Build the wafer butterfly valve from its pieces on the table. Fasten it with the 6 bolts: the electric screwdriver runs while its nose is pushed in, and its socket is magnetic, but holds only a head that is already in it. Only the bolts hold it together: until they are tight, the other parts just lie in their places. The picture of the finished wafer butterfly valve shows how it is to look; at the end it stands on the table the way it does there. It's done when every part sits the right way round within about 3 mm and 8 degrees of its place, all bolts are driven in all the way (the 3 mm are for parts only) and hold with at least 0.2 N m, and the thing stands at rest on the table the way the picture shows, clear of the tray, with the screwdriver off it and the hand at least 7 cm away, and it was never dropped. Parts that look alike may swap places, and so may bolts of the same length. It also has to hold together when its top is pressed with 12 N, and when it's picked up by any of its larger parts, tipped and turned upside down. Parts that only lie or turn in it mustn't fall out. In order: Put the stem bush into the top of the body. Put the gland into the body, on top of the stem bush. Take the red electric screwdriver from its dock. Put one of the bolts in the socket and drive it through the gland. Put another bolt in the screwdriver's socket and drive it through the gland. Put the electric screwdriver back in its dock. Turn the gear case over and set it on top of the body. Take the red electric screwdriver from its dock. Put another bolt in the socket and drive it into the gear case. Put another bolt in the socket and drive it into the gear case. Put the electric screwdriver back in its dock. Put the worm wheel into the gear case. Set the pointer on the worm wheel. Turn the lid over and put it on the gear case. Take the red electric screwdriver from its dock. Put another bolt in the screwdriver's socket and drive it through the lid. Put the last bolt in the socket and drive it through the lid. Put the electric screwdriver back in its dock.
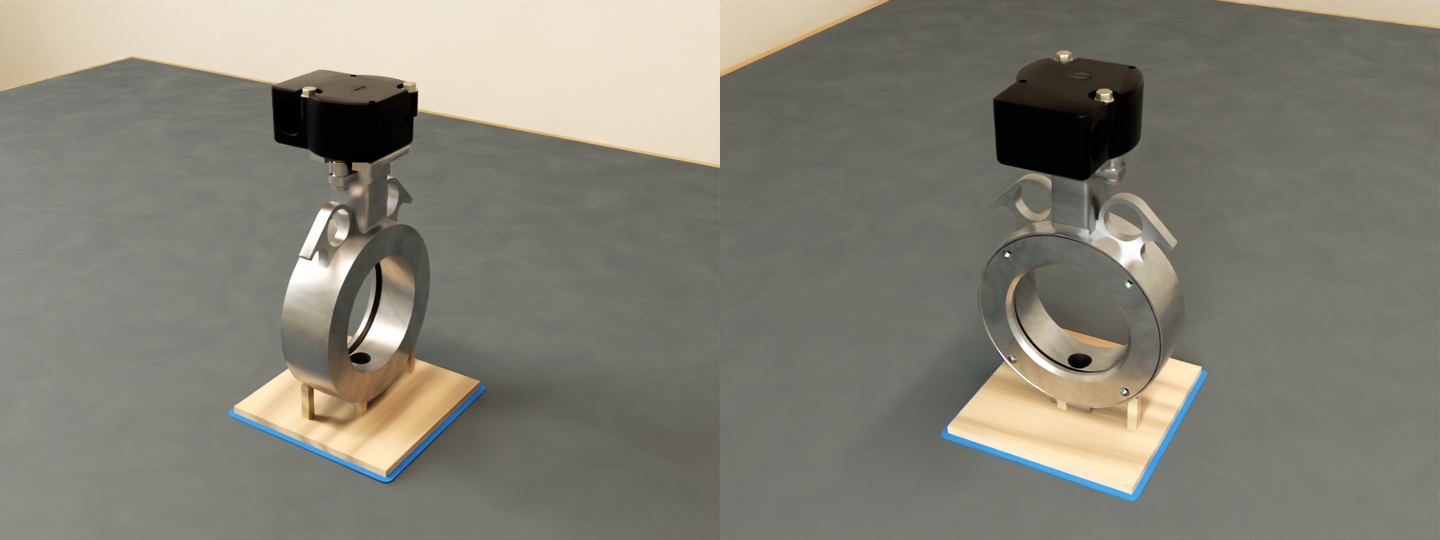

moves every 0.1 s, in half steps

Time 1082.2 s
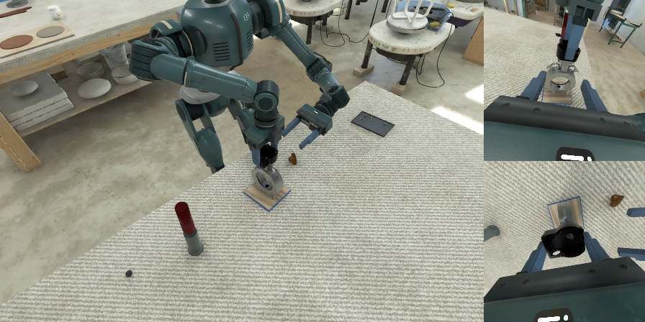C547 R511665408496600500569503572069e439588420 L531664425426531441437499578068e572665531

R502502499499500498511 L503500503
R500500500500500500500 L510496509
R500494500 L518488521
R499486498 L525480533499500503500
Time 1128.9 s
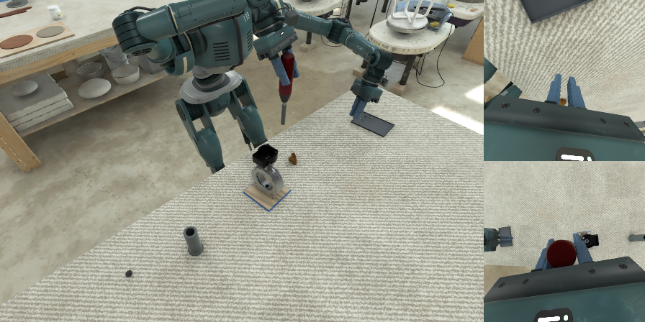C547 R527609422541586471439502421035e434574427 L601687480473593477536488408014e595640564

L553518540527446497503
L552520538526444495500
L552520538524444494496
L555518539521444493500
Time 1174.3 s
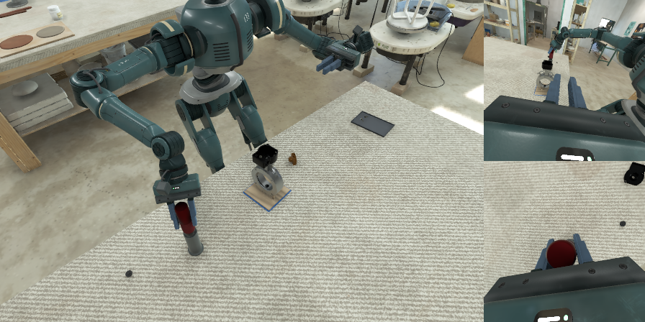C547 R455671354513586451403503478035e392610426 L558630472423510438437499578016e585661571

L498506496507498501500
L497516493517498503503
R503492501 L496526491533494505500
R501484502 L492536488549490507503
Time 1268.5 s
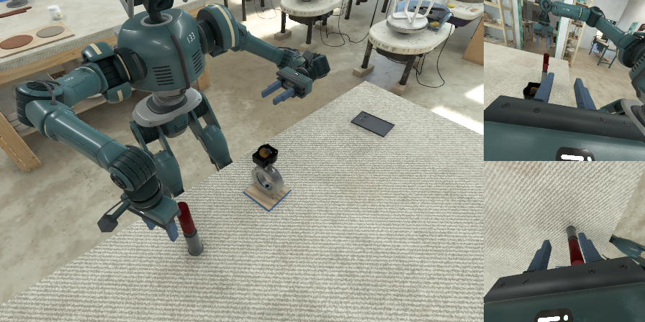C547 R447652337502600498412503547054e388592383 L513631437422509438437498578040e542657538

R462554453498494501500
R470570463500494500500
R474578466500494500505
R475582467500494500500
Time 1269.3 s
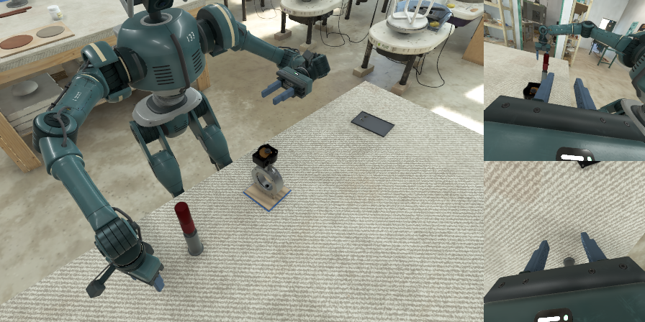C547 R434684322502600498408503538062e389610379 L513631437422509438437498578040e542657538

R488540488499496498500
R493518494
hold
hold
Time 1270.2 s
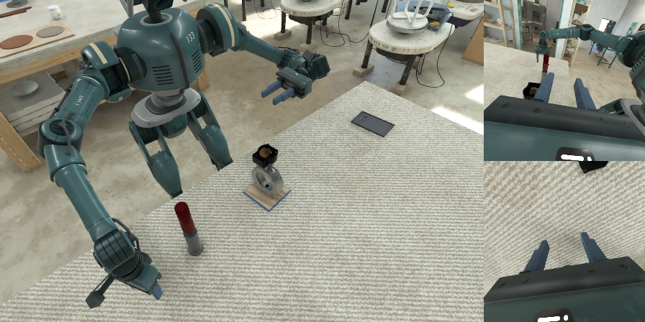C547 R432689320503600498407504537062e389613378 L513631436422509438437498578040e541657537

B500485500
B500479500
B500475500
B500471501
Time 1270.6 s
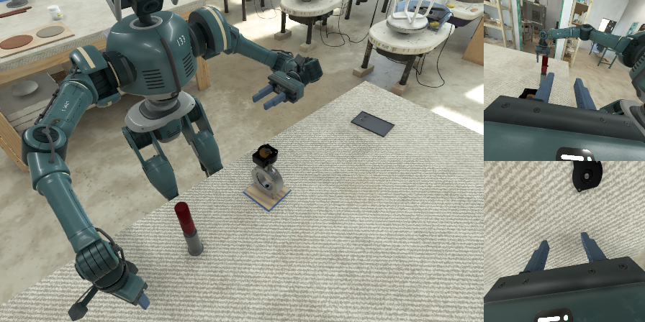C547 R424689314503600498407504537062e383613373 L505631430422509438437498578040e535657532

B500468501
B500466500
B500466500
B500466500
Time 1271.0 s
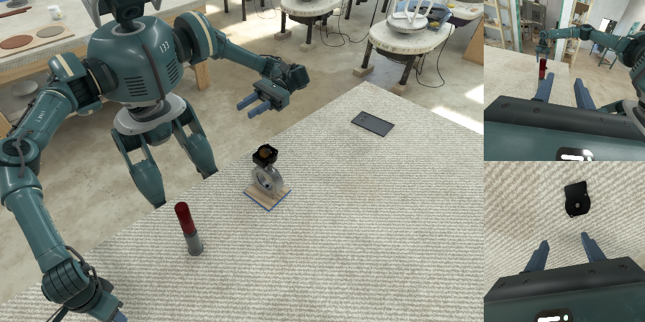C547 R412689305503600498407504537062e371613364 L493631421422509438437498578040e523657523

B500467501
B500469501
B500472500
B500476500
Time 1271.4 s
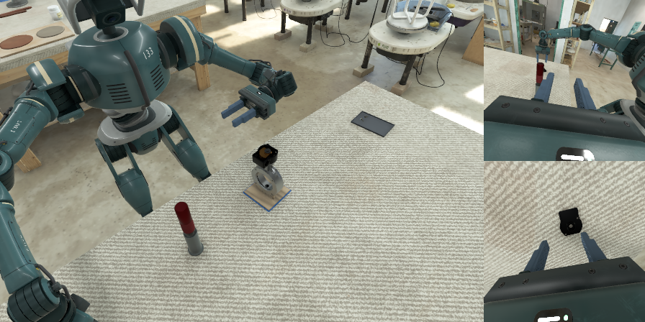C547 R402689296503600498407504537062e361613355 L483631412422510438437498578040e512657514

B500480500
B500486500
B500492500
hold
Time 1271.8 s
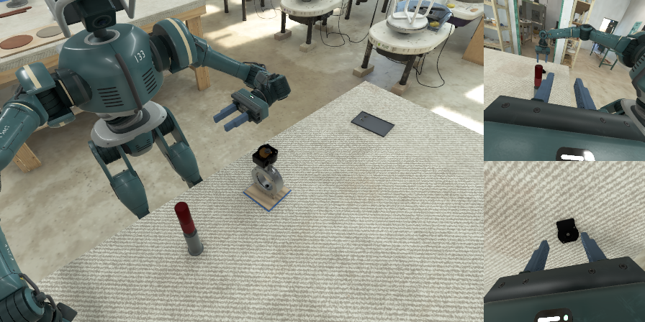C547 R398689293503600498407504536062e355613351 L478631409422510438437498578040e507657510

hold
hold
hold
hold
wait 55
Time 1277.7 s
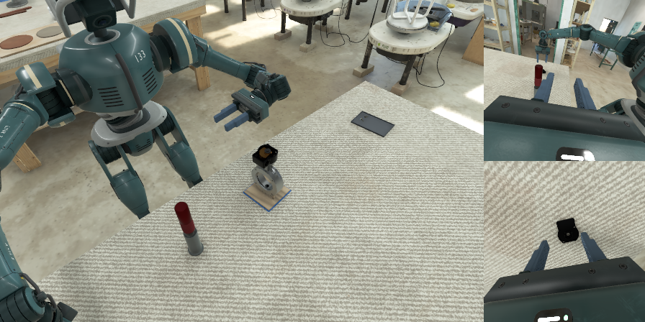C547 R398689293503600498407504536062e355613351 L479631409422509438437498578040e507657510

R500504500
R498514501
R497532499
R495552498
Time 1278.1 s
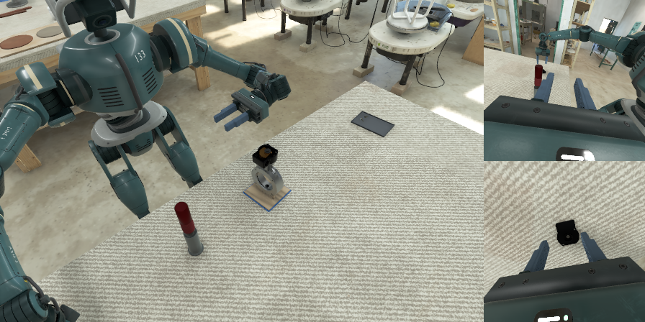C547 R398694293503600498407504536062e356615351 L479631409422509438437498578040e507657510

R494566501
R494566501500502500500
R496556500
R497542499
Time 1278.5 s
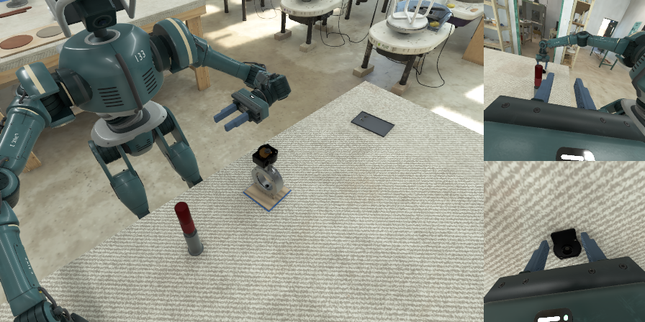C547 R397708293503600498407503537062e359624351 L479631409422509438437498578040e507657510

R499526498498500501500
R500514500
R500508500
hold
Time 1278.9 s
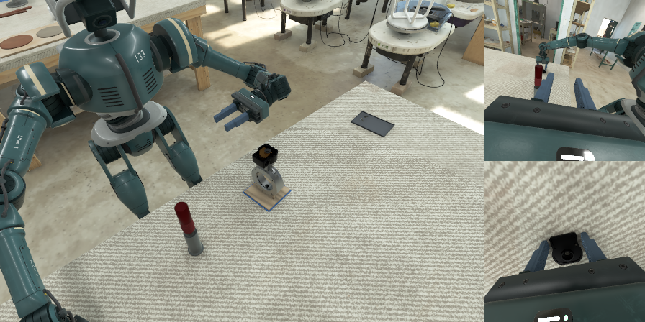C547 R397711293503600497407503537063e360627352 L479631409422509438437498578040e507657510

hold
R500502500500500500494
hold
R500502500500500500494
R500502500500500500494
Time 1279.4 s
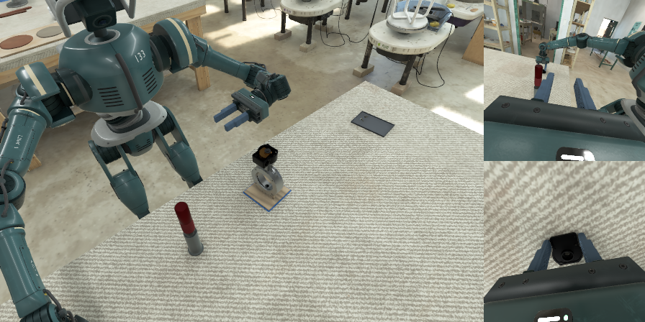C547 R396711293503600497407503537053e360627352 L479631409422509438437498578040e507657510

R500502500500500500494
hold
R500502500500500500494
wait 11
R500500500 L499500498501500502504
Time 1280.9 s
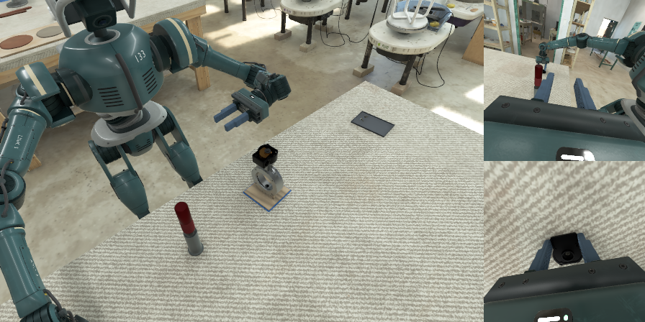C547 R397711293503600497407503537050e360627352 L479631409422509438437498578040e507657510

R500492500 L495504493505500507500
R500482500 L487510486511498510512
R503460501502500499500 L476514476520498520500
R504442505505498496500 L466518467529498531514
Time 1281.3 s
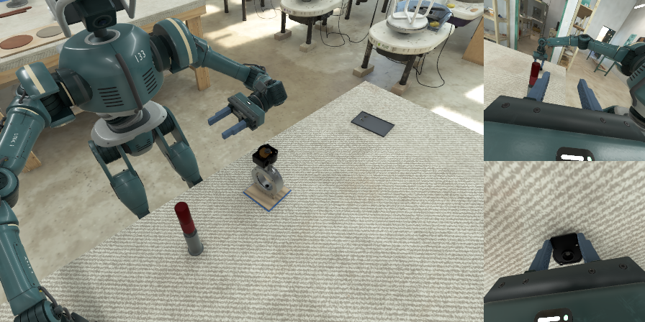C547 R397705293503600498407504537050e359624351 L475633405422507438438481576059e506658508

R509428511509496490500 L461522461535496535500
R515422520512496484500 L458522460536496537515
R517416523515494480500 L459522461533498536500
R518414525519494478500 L461522462532500532506
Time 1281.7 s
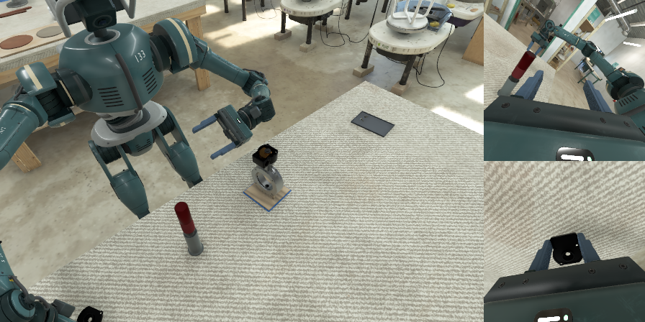C547 R400687297516598508407512534050e351615351 L465638396422502438447446565082e505661502

R521412528518494477500e477468502 L473516473524500524500
R522412530517494475500 L484512483515498515500
R520410530518494477500 L494506492508498508500
R521410528518492477500
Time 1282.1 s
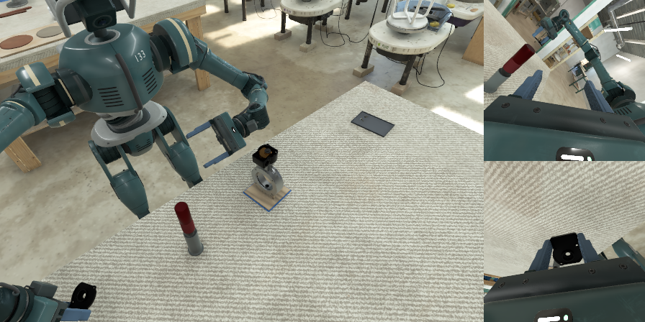C547 R405666304533592522409525532050e346609351 L462640392422501438453434559082e504662499

R521412528515492476500
R523418531515494476500
R528438542516494477500
R539458553515494476500e476494504
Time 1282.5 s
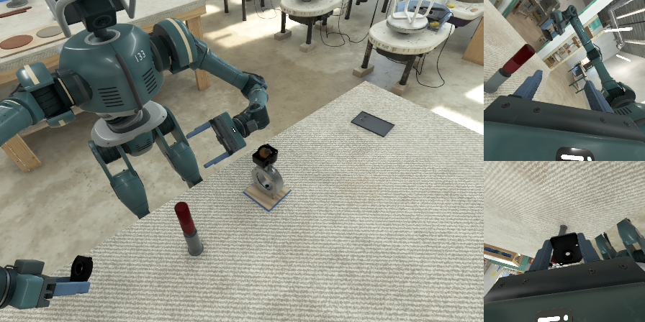C547 R411650312547581534413538531050e342606352 L462640392422501438453434559082e504662499

R548476568515496476500
R554488581515496474500
R554494583515496474500
R553494579515496474500
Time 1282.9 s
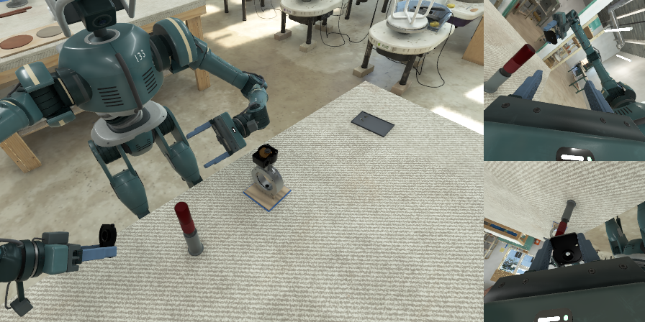C547 R423647330560567544420551533050e335608353 L462640392422501438452434559082e504662499

R554496577515496474500
R554496577515496474500e490516502 L498500501
R554494577515496474500 Le500502500
R554494577515496474500
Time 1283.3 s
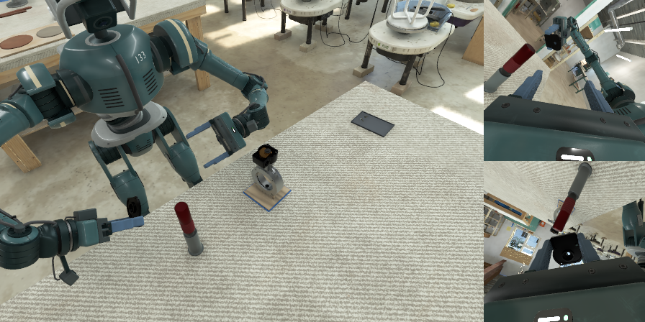C547 R435645347570548552430562537050e332612353 L462640392422501438452435559082e505662499

R552496578513496475500
R552498578514498472500
R552494578514498472500
R550494578513498475500
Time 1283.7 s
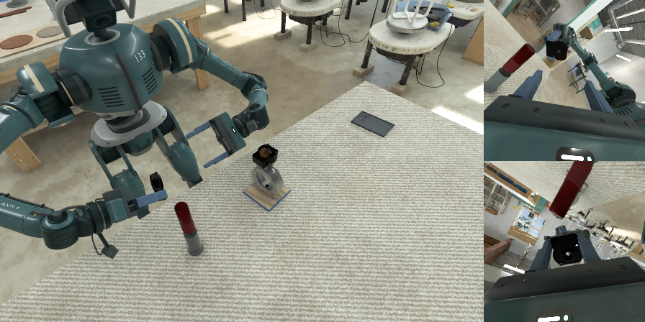C547 R446644364577528558443571542050e333618353 L462640392422501438452434559082e504662499

R550496578513498475500
R549496577512500473500
R546498574512500473500
R542498569512500477500
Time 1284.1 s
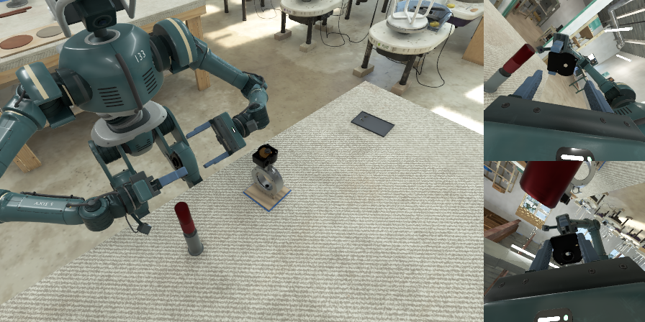C547 R457643381580507560457576549050e339629353 L462640392422501438452434559082e504662499

R532498552510500483500e528536503
R521500532506500489500
R511502515502500495500
hold
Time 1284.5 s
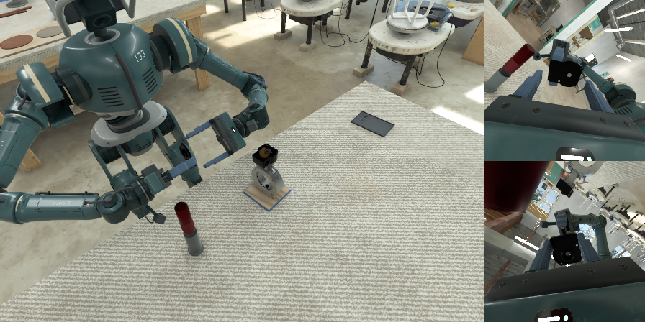C547 R461643387580498560463577551050e343635353 L462640392422501438452434559082e504662499

hold
hold
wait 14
L498500496
L495500493
